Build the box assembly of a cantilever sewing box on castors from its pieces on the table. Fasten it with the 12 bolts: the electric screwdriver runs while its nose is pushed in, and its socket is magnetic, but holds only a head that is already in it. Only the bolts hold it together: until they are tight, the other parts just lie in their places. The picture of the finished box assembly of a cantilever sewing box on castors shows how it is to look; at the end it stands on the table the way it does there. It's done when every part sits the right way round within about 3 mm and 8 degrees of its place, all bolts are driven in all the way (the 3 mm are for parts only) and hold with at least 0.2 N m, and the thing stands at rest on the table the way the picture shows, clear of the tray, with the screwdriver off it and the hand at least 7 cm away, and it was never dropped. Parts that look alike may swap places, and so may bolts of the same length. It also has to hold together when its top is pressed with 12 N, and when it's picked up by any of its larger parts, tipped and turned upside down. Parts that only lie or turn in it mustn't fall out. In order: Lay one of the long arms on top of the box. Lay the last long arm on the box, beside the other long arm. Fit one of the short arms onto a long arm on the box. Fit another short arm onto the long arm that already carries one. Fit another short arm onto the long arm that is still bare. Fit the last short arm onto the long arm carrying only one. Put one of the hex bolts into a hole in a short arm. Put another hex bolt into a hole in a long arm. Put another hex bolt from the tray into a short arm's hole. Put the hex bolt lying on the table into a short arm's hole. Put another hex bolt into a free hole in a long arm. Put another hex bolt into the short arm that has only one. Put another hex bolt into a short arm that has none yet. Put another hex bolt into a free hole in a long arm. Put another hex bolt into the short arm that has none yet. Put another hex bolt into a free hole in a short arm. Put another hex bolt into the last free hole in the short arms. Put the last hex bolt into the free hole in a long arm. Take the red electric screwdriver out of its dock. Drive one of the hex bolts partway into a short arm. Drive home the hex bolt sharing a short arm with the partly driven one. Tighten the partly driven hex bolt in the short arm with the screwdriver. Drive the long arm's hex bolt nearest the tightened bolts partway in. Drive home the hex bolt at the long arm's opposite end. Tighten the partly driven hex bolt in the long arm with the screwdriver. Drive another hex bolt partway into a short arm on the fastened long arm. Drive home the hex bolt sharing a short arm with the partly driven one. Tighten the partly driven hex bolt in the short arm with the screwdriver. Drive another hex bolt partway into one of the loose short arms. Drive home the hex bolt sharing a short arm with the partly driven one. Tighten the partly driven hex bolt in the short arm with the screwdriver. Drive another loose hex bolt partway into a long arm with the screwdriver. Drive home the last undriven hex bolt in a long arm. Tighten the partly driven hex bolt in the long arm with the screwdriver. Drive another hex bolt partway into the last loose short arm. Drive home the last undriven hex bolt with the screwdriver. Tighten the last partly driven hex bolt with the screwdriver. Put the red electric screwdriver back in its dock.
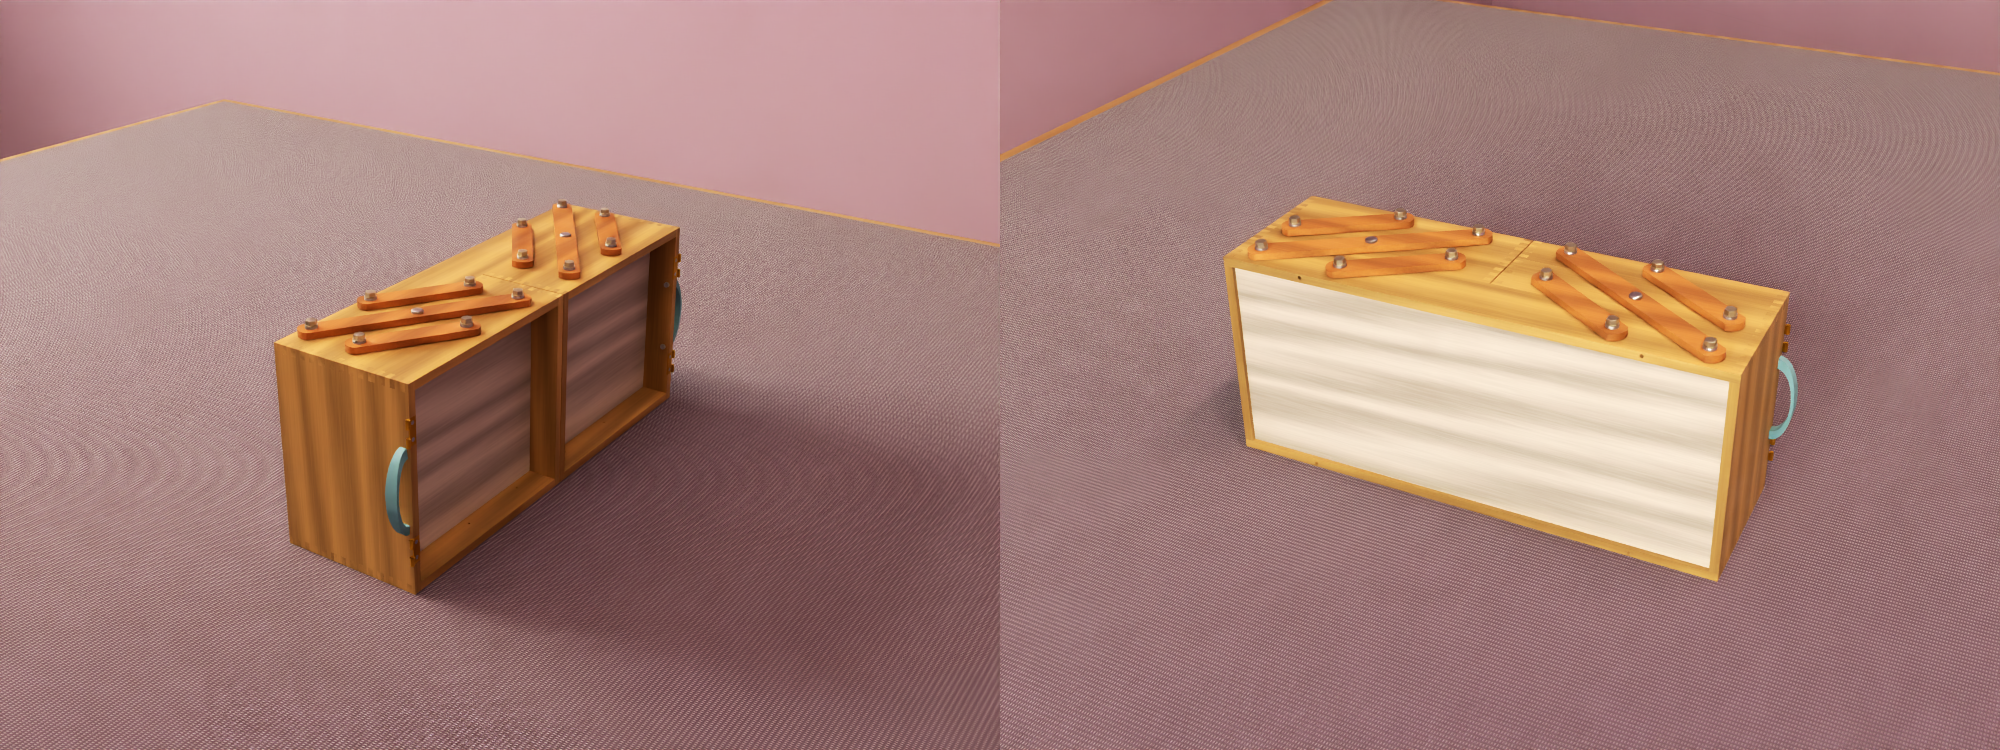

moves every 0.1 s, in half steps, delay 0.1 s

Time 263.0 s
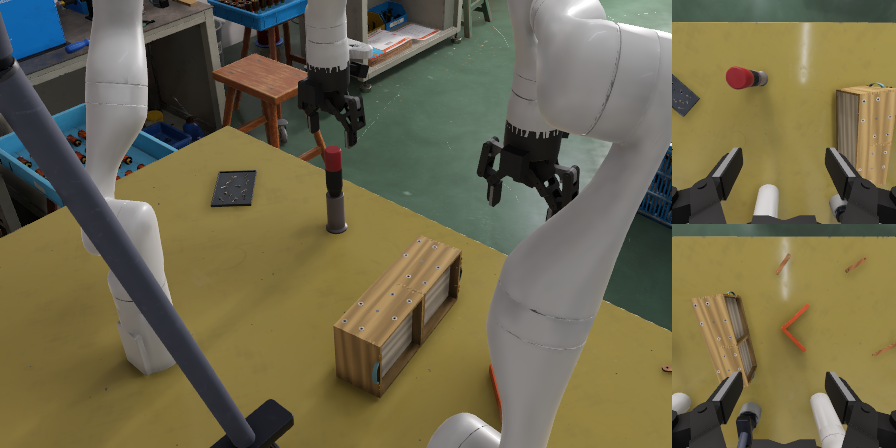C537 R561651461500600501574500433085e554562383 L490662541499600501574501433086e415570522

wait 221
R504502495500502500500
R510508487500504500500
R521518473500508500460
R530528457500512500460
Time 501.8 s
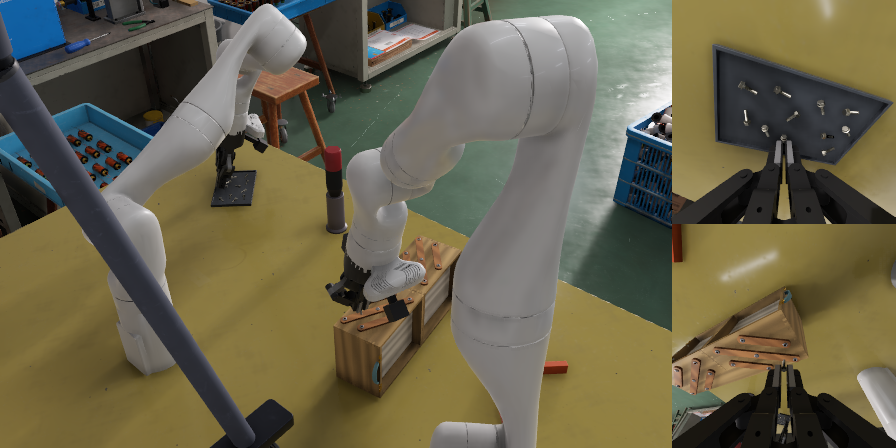C537 R502689456488594531411504454006e533559379 L419729609474596494530502405003e466617549

hold
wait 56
R500506500
R501512498
R501516498
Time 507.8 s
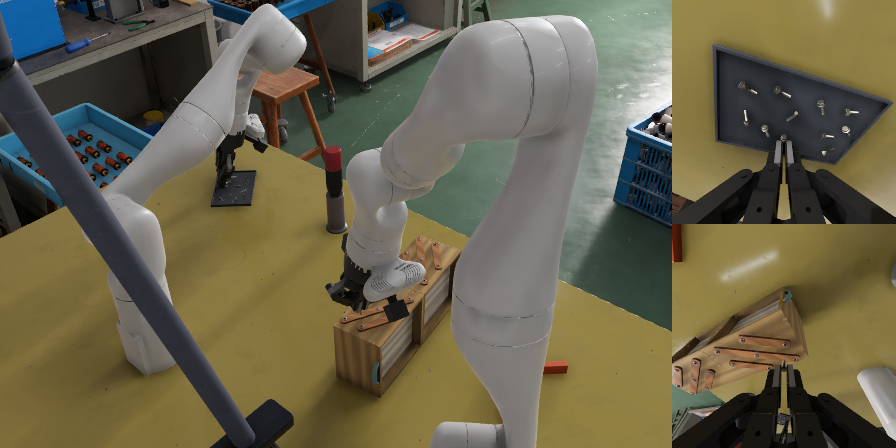C537 R502689456488594531411504454006e533559380 L419729609474596494530502405003e466617549

R500514500
R500514500
R500514500
R501514498
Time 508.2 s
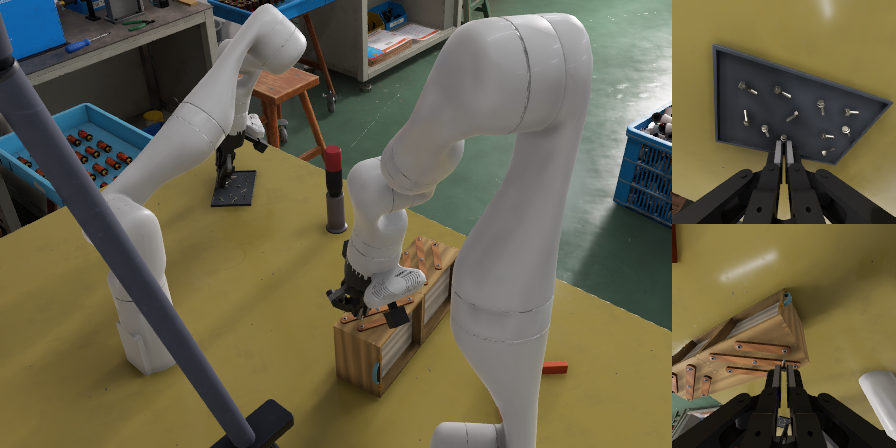C537 R502692456488594531411504454006e533560383 L419729609474596494530502405003e466617549

R501514498
R500514500
R500514497
hold
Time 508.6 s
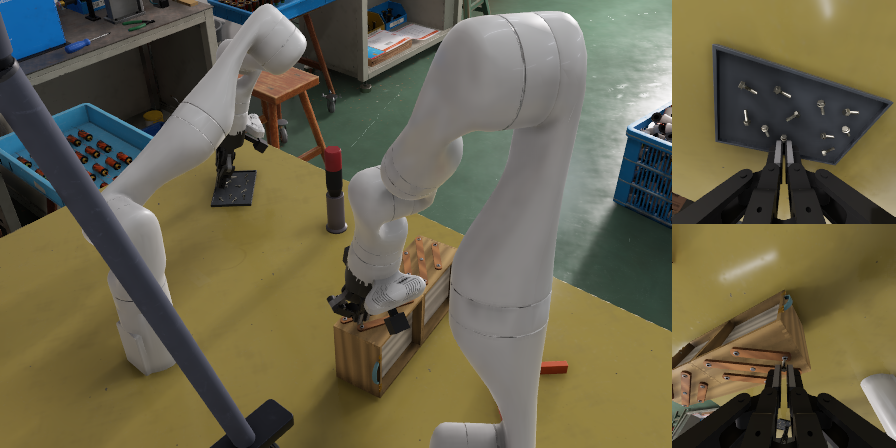C537 R502695456488594531411504454006e533560385 L419729609474596494530502405003e466617549

R500508497
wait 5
R500506497
R500502497
R500494497
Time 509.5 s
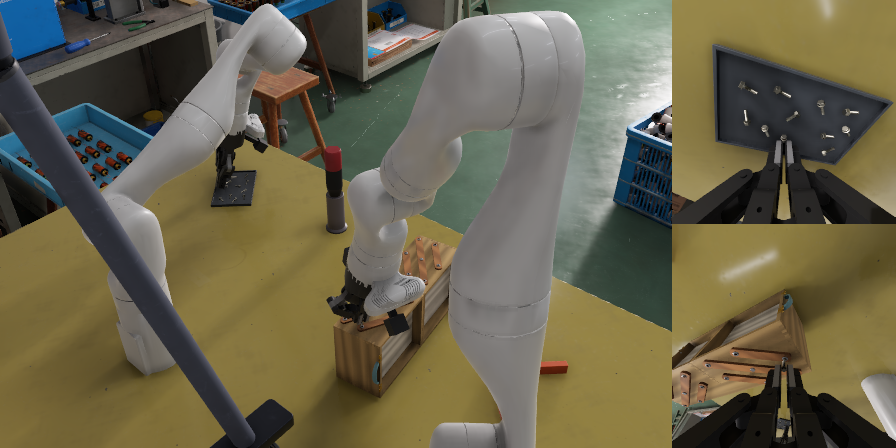C537 R502695456488594531411505454006e533560385 L419729609474596494530502405003e466617549

R501488498
R500480503
R500480500
R500480500
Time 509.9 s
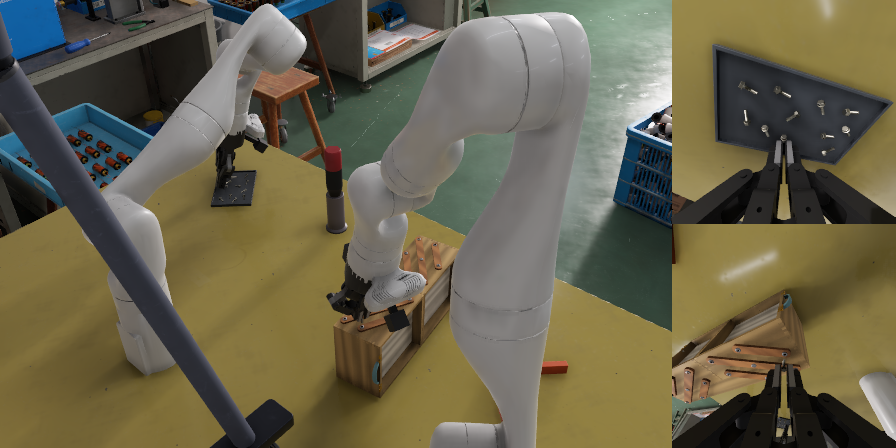C537 R502692456488594531411504454006e533560383 L419729609474596494530502405003e466617549

R500482500
R500486500
R502492501
R502496501
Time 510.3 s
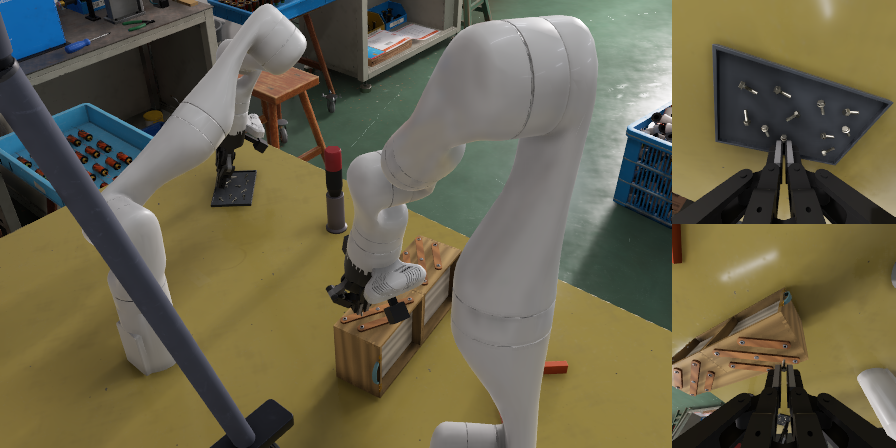C537 R502689456488594531411504454006e533559379 L419729609474596494530502405003e466617549

hold
hold
hold
hold
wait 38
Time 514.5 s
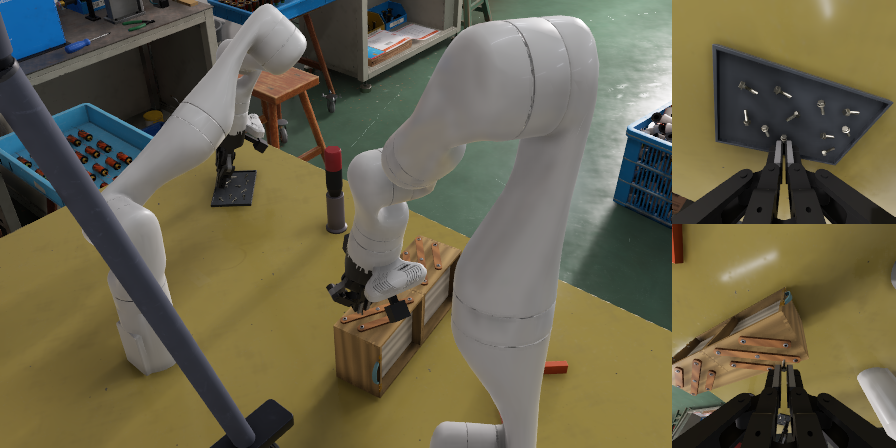C537 R502689456488594531411504454006e533559379 L419729609474596494530502405003e466617549

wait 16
R500506500
R500512500
R500516497
R498514499
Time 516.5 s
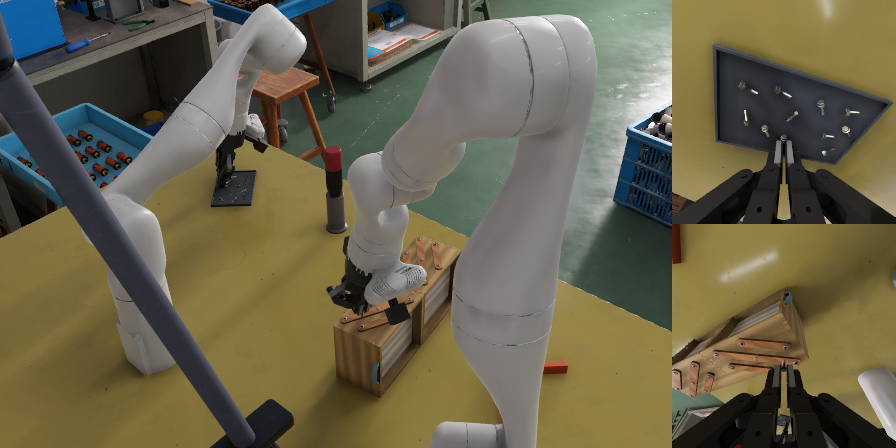C537 R502690456488594531411504454006e533559380 L419729609474596494530502405003e466617549

R498514499
R500512500
R501514498
R500514500
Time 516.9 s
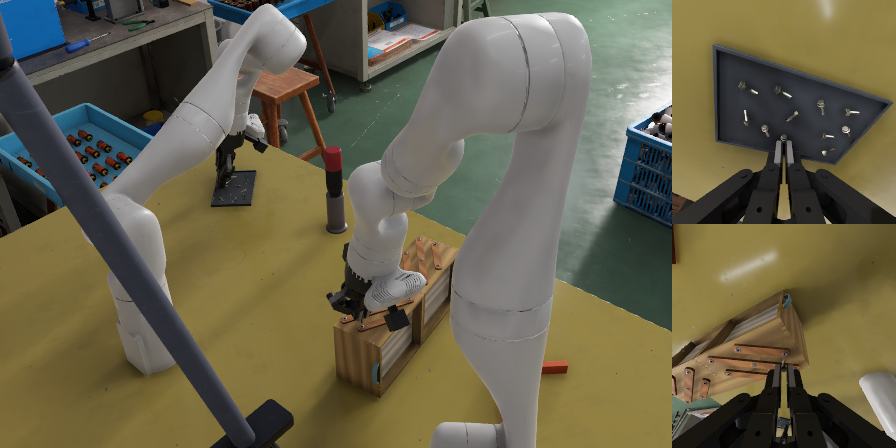C537 R502693456488594531411504454006e533560383 L419729609474596494530502405003e466617549

R500514500
R500514500
hold
R498502499
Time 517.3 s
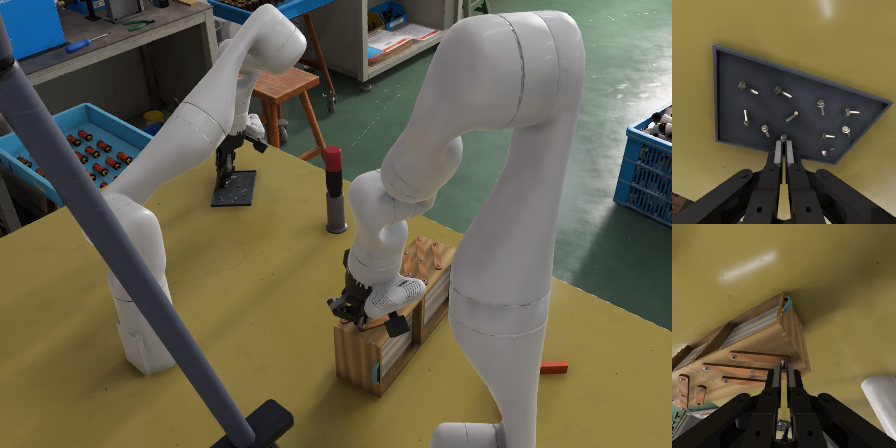C537 R502696456488594531411504454006e533560386 L419729609474596494530502405003e466617549

hold
hold
hold
hold
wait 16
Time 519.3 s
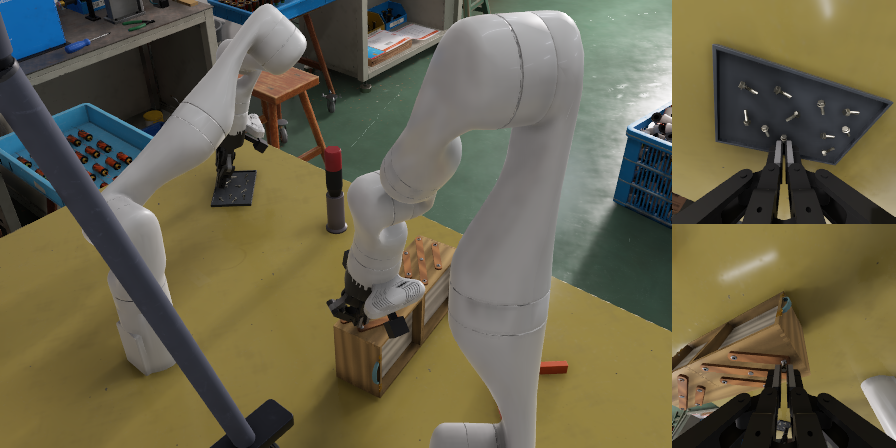C537 R502696456488594531411504454006e533560386 L419729609474596494530502405003e466617549

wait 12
R500500500503500500500
R500500500504500501500
R500500500506500502500
hold
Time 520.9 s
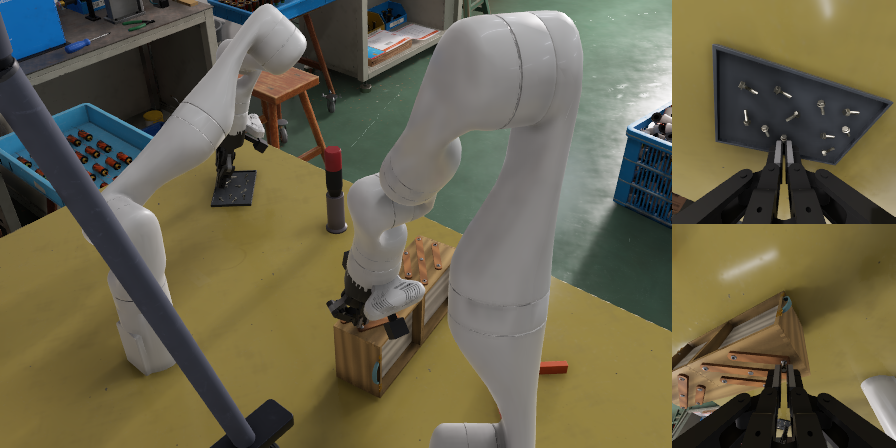C537 R502696456488594532412505454006e533560385 L419729609474596494530502405003e466617549

hold
hold
hold
hold
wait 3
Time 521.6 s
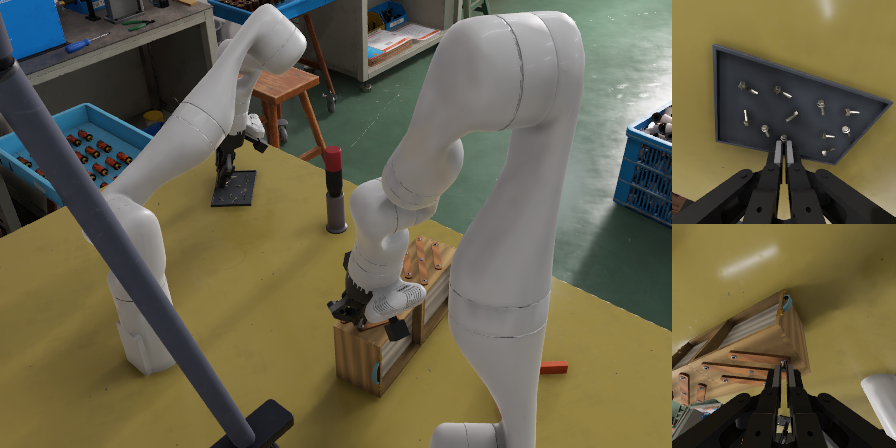C537 R502696456488593534411505454006e533560385 L419729609474596494530502405003e466617549

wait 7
R500500500500500500508
hold
hold
hold
hold
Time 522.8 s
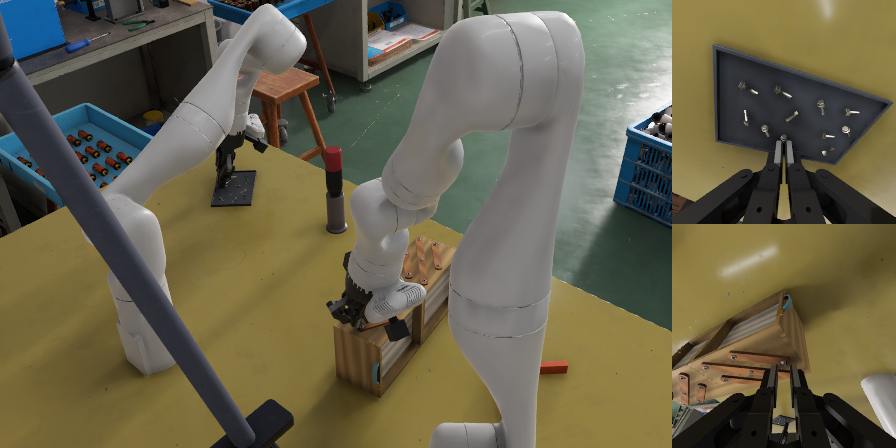C537 R502696456488593534411505454014e533560385 L419729609474596494530502405003e466617549

hold
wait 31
R500496500 L500496500
R500492500 L500490500
R502482507 L504478495498502499500
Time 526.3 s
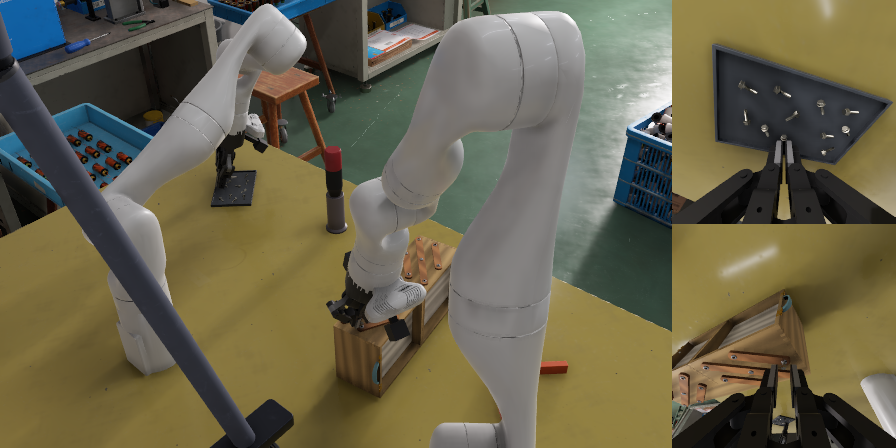C537 R502696456488593534411505454014e533560385 L419729609473596494530502405003e466617549

R505476514500496500500 L510468487496504495500
R507468528497492500500 L525464471493506490500
R509464544497488500500 L539464452488510486500
R516460568497484500500e536510532 L550468438485514481500
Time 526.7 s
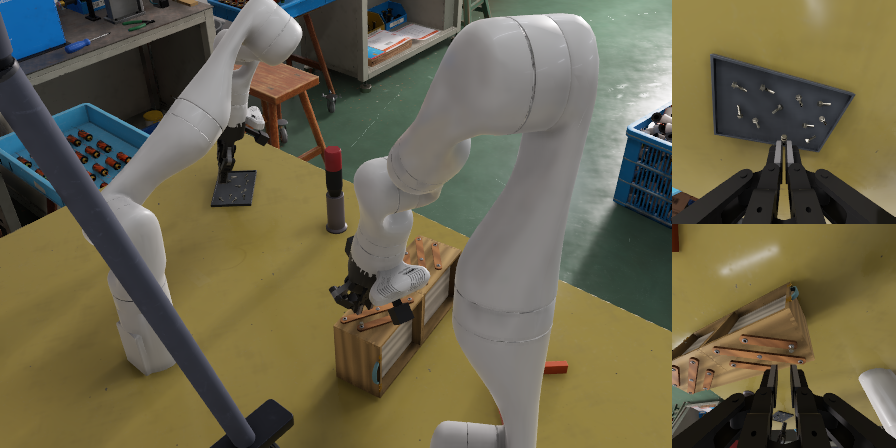C537 R503690460487593533413505451014e535559382 L423723605478597492526498404003e464612547

R524460587494478501506 L555472428483516477500e487454470
R528458599494476501500 L558474421481518475500
R526460601496474502500 L566474417482520474500
R524468591496476502500 L567474415483520472500
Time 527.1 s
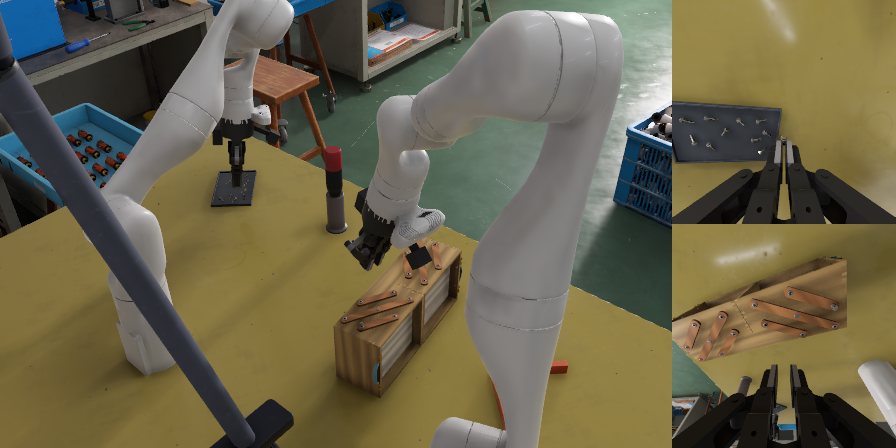C537 R508681478482594528422503438019e543562391 L435717590492598482512483402003e462602541

R523478583496480502500 L568476414482518471500
R513490565496484502500 L567476418483518472500
R508502549497488500500 L562478422485518471500
R501510528 L562478422486516469500
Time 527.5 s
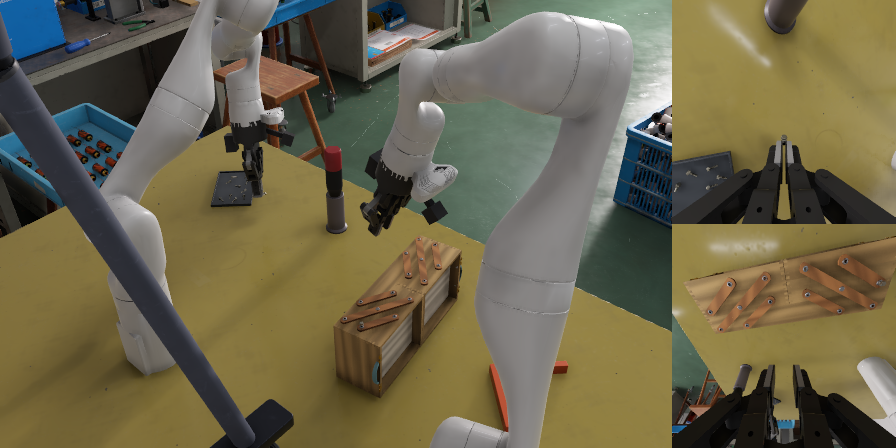C537 R512677493477595522431500427020e550569405 L449712572508595471494471404003e458592534

R497512513 L563476420487516470500
R498508503 L570474418489518469500
L570474418490516467500
L565474421490516467500
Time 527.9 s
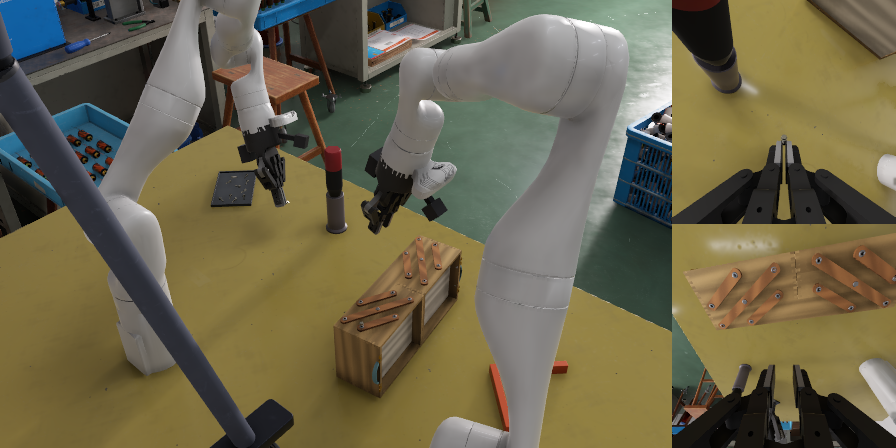C537 R511679496477595522432500426020e552571410 L463707555525589461475467409003e453585529

R500500500 L563474427493514467500
L563476427493514467500
L564474426494512465500e488488489
L566472420494512465500
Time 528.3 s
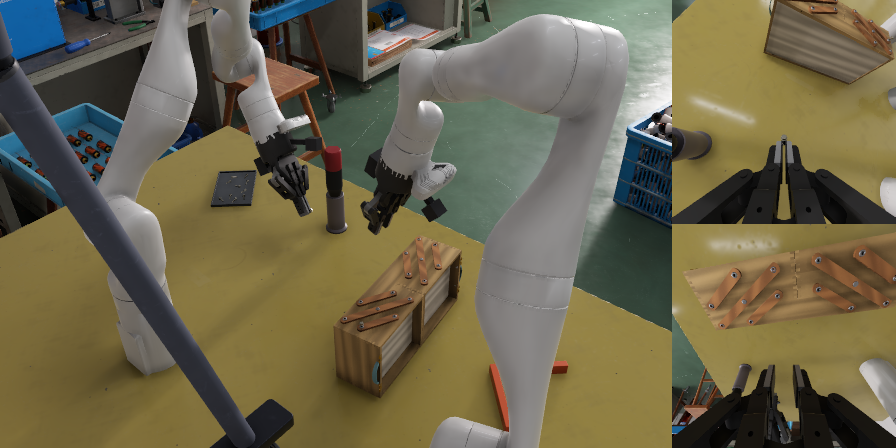C537 R511679496477595522432501426020e551571410 L477701539540579453458470415003e448580526

L569472417495512464500
L566474417497512465500
L564472423497510465500
L564468423498508463500
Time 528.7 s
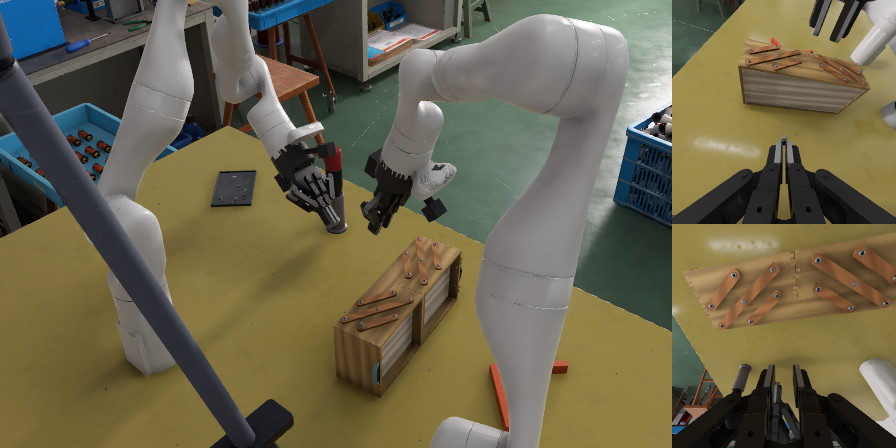C537 R511679496477595522432501426020e551571410 L491696522553565446444480420003e447578523

L562470422498508463500
L557476428500506467500
L549482436500506470500
L538488451500504477500
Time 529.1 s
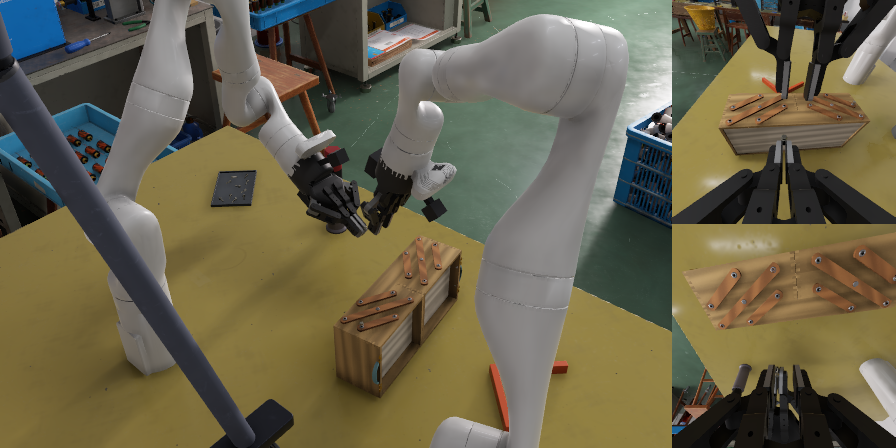C537 R511679496477595522432501426020e551571410 L503690506564551442436494423003e446577522

L525492467499502484500
L515496484499500492500
hold
hold
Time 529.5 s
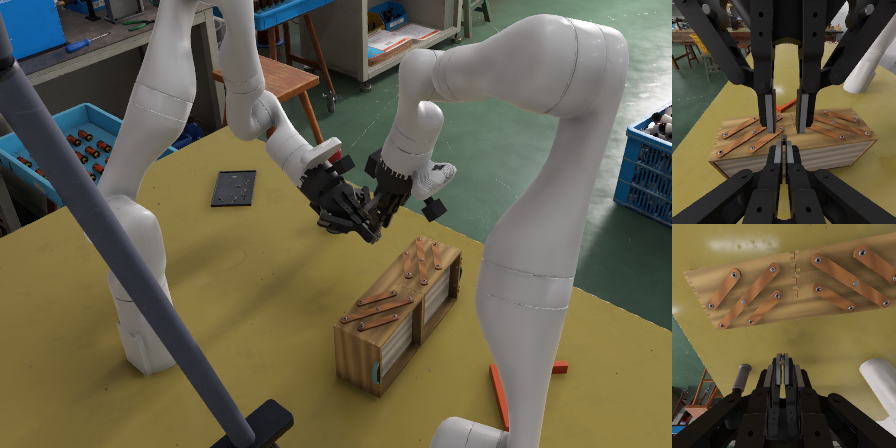C537 R511679496477595522432501426020e551571410 L508688500568544441434500425003e448578523

hold
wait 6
R500504503
R499508504500498500493
R498512506
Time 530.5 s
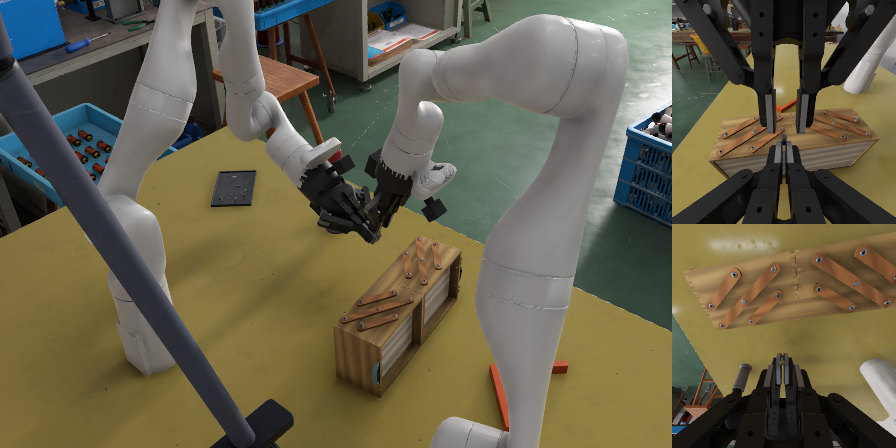C537 R511679496477595522432501426020e551571410 L508688500568544441434500424003e448579523

R496512505
R498512503
R499512502
R499508502
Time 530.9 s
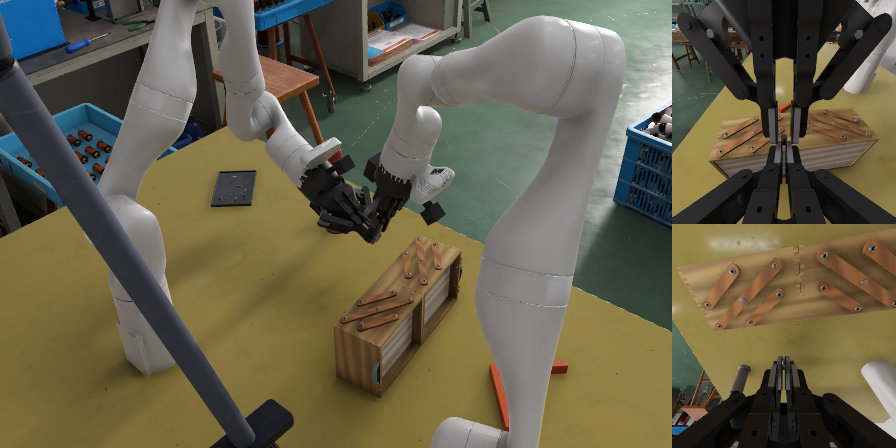C537 R511682497477595522433501426013e552572412 L508688500568544441434500425003e448579523

R499504502
R499502502
hold
hold
hold
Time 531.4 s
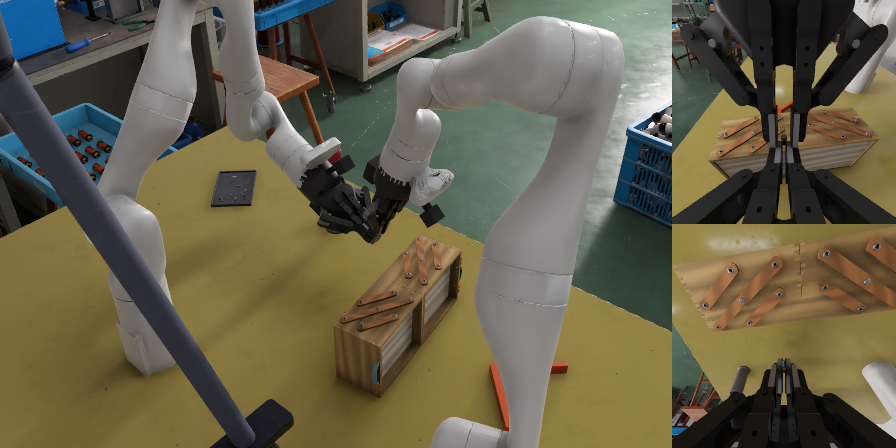C537 R511683497477595522433501426013e552573413 L508688500568544441434500425003e448579523

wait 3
R500500500500500500497
hold
R500500500500502500493
hold
R498500499500500500500
hold
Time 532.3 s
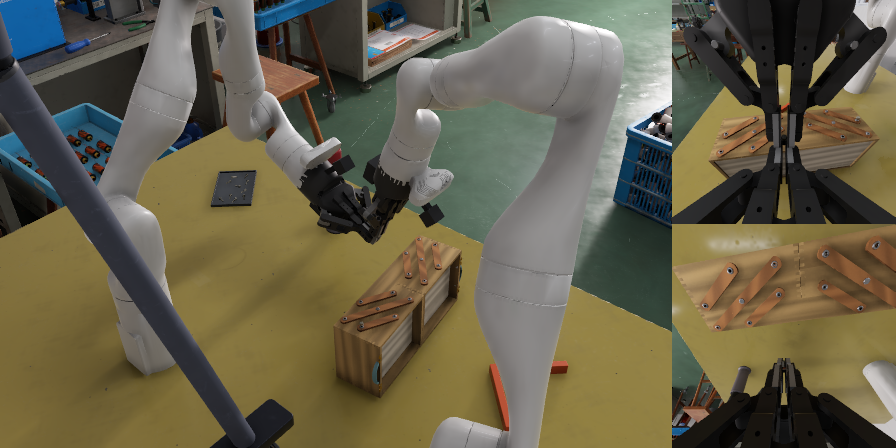C537 R511683497477595522433501426006e552573413 L508688500568544441434500425003e448579523

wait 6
R500500500
L500500500500500500524
hold
hold
hold
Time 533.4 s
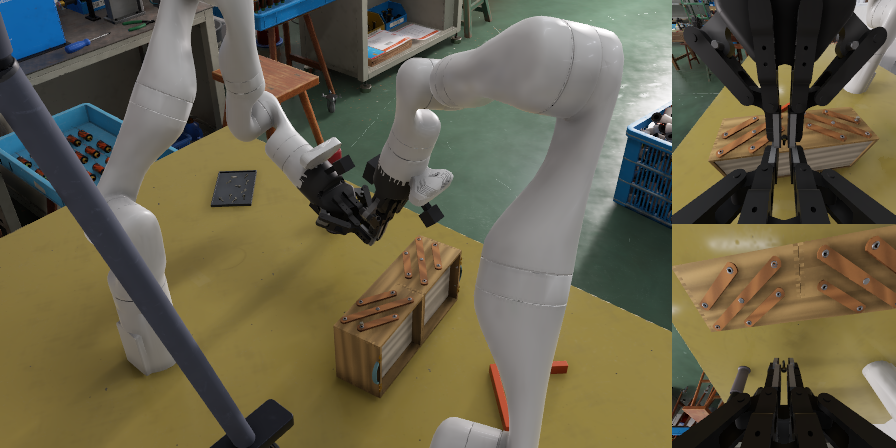C537 R510683497477595522433500426006e552573413 L508688500568544441434500425024e448579523

hold
hold
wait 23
L499500502
R501498498 L494502505
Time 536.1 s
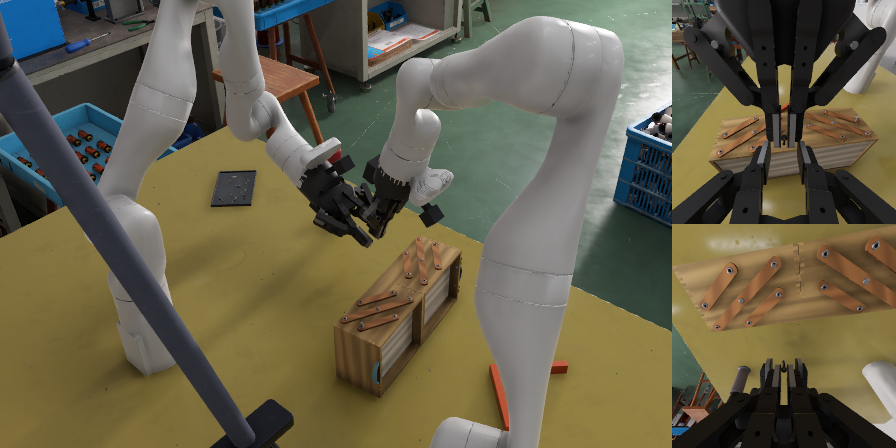C537 R511683497477595522433500426006e552573413 L508688500568544441434500425030e448579523

R503498492 L485506513
R503498477 L473510525499498504500
R496500459 L464514540499498512500
R482500441 L455516556498496519500
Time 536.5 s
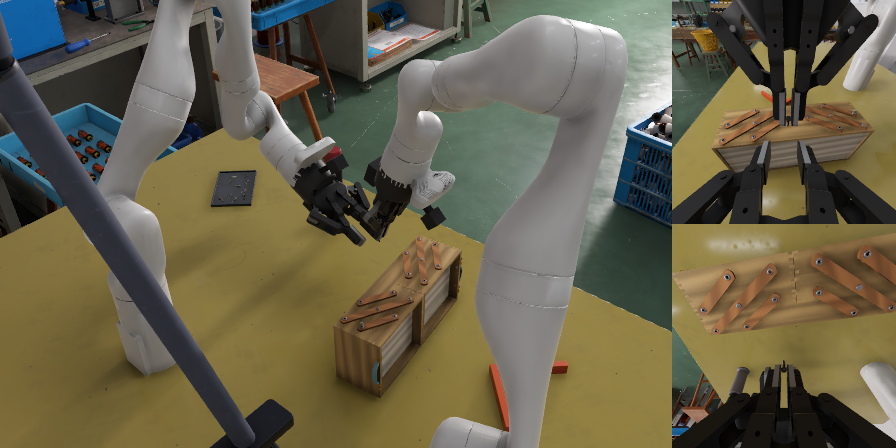C537 R511683494477595522433500426006e552572411 L504690504567545442435499424030e447579525

R470504427499500502500 L449518567498494526500e494498501
R457508412 L445518576497492533500
R454514405499500502500 L443520578496492538500
R453516406 L445520579498490536500
